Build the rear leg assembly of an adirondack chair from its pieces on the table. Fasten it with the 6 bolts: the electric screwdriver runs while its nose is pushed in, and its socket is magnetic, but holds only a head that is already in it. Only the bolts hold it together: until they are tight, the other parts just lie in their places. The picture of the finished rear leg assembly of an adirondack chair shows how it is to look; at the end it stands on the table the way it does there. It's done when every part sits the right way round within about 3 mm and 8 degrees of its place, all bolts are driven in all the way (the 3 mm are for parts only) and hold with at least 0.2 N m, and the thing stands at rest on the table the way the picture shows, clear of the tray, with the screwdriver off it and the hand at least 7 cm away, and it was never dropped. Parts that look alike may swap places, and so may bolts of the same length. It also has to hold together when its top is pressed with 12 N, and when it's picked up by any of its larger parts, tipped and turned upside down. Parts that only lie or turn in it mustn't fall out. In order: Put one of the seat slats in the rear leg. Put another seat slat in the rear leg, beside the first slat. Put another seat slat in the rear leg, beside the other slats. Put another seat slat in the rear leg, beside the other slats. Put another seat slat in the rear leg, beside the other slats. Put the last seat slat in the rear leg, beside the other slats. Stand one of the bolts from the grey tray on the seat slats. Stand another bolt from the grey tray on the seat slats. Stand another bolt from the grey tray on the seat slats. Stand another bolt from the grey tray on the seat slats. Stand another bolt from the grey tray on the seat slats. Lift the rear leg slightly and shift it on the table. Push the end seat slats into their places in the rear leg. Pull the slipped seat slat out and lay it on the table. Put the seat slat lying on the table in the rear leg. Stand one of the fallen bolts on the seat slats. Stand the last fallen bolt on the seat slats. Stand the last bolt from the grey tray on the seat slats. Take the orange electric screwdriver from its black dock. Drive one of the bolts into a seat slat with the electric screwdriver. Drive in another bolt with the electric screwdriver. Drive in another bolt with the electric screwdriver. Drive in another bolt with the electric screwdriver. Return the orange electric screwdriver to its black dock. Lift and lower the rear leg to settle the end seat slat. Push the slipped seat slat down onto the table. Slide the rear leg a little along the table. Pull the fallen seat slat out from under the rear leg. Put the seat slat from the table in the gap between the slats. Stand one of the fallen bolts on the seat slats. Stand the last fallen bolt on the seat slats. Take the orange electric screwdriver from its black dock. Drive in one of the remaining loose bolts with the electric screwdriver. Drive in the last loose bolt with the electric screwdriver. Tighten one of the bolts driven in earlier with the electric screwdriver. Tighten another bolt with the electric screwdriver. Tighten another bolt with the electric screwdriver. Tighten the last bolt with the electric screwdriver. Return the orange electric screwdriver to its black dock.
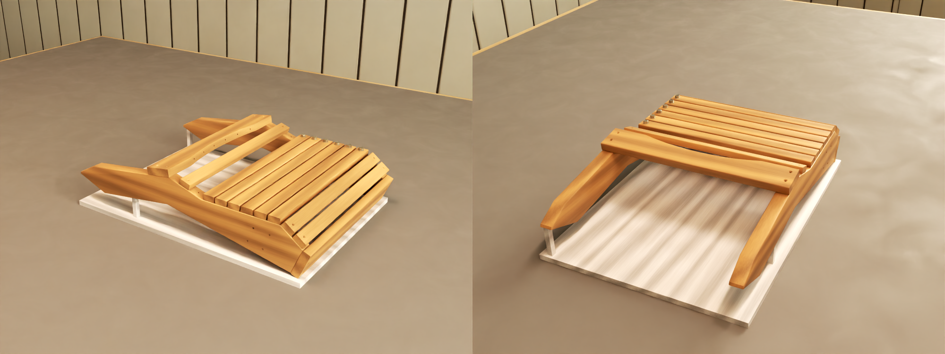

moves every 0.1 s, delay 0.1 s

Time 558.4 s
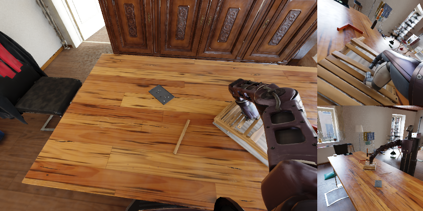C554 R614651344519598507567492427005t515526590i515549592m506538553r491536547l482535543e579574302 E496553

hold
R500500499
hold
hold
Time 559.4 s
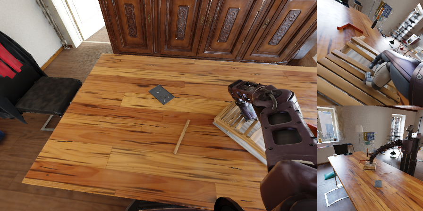C554 R614653344519598508567492427005t515526590i515549592m506538553r491536547l482535543e578575302 E496553

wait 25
Ri501493496
hold
hold
hold
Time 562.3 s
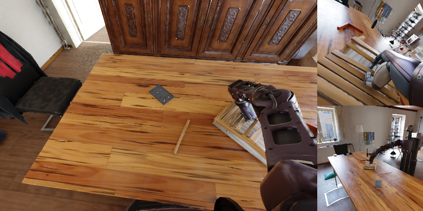C554 R614653344519598508567492427005t514526590i515549592m506538553r491536547l482535543e578575302 E496553

Rt501507497
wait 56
R499497499
R499496499
hold
R499498499500501500500
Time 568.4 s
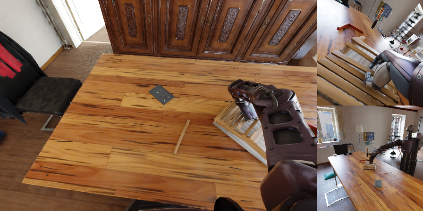C554 R614652344519598508567492427005t515526590i515548592m506538553r491536547l482535543e579574302 E496553

hold
R498499499
R499501498
R499502498
